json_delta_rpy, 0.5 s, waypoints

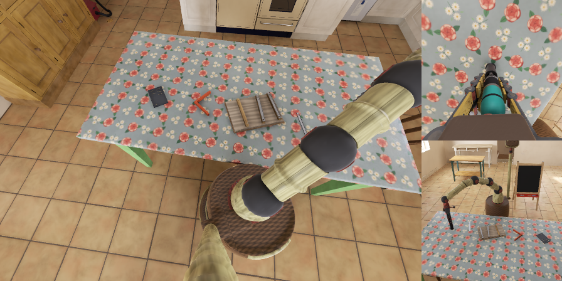R 269 -725 920, -2 2 -100, -100 9 2, 34. Base. Camera 31 163 1624, 38 -12 -91, -31 -95 0

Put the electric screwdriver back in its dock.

{"arm": {"position": {"x": 0.3, "y": 0.1, "z": -14.1}, "rotation": {"roll": -0.1, "pitch": -0.1, "yaw": 0.0}, "grip": 0.00}, "base": {"forward": -0.1, "left": -0.1, "turn_left": 0.0}}
